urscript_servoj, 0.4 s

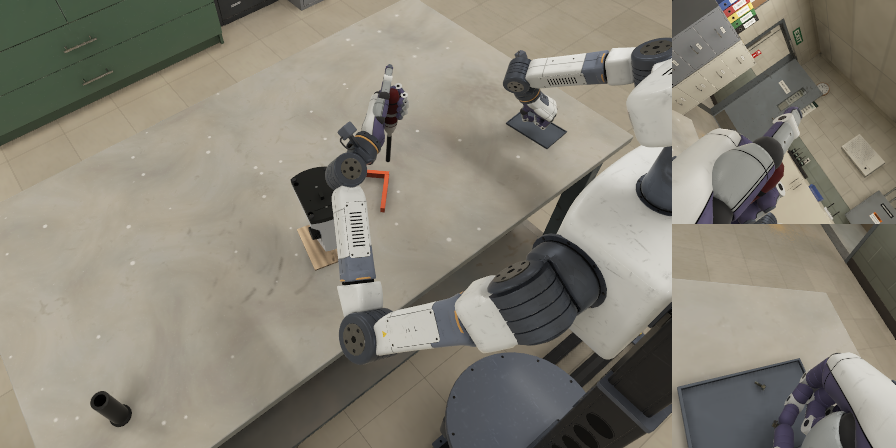R joints 72 48 -101 67 69 -89 161, 543 -464 35, 16 0 -99, -67 -73 -10, 0, tips 18 40 106, 19 53 107, 6 44 68, -10 42 60, -22 40 55. L joints 33 27 -24 102 113 -43 33, 534 22 421, -34 -93 16, -94 33 -11, 0, tips 68 -94 79, 22 -40 78, 5 -38 75, -11 -36 71, -29 -46 74. Torso joints 723. Base. Camera -69 624 1165, 49 -31 -81, -59 -80 -6
servoj([1.2505, 0.8292, -1.7568, 1.1741, 1.2089, -1.5610, 2.8119]) # right
rq_move(255) # right
set_thumb([0.018, 0.040, 0.106]) # right
set_index([0.019, 0.053, 0.107]) # right
set_middle([0.006, 0.044, 0.068]) # right
set_ring([-0.010, 0.042, 0.060]) # right
set_little([-0.022, 0.040, 0.055]) # right
servoj([0.5820, 0.4647, -0.4149, 1.7872, 1.9779, -0.7521, 0.5838]) # left
rq_move(255) # left
set_thumb([0.068, -0.094, 0.079]) # left
set_index([0.022, -0.040, 0.078]) # left
set_middle([0.005, -0.038, 0.075]) # left
set_ring([-0.011, -0.036, 0.071]) # left
set_little([-0.029, -0.046, 0.074]) # left
set_torso([0.723])
set_base([0.000, 0.000, 0.0000])

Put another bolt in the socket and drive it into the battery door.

servoj([1.2525, 1.0063, -1.7309, 1.4598, 1.1241, -1.3863, 2.7691]) # right
rq_move(254) # right
set_thumb([0.018, 0.042, 0.105]) # right
set_index([0.019, 0.052, 0.106]) # right
set_middle([0.006, 0.044, 0.067]) # right
set_ring([-0.010, 0.041, 0.059]) # right
servoj([0.5844, 0.4667, -0.4166, 1.7885, 1.9754, -0.7524, 0.5858]) # left
set_thumb([0.064, -0.096, 0.080]) # left
set_index([0.022, -0.040, 0.075]) # left
set_middle([0.005, -0.039, 0.069]) # left
set_ring([-0.011, -0.036, 0.067]) # left
set_little([-0.029, -0.046, 0.073]) # left
set_base([0.000, 0.000, 0.0001])
